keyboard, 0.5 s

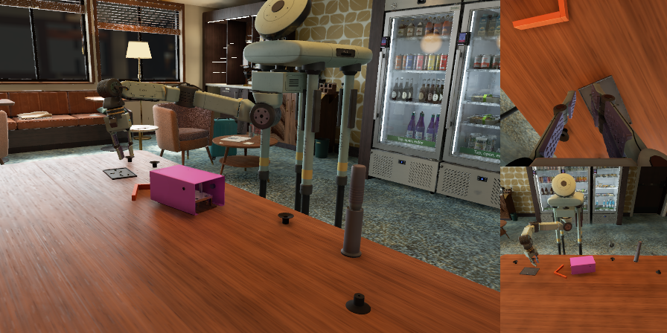R -466 319 1470, 19 98 1, -98 19 -11, 26. Base. Camera 419, 1 24 97, 100 -2 0

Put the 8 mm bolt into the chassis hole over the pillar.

> a39 f12 w46 k3 q27 j7
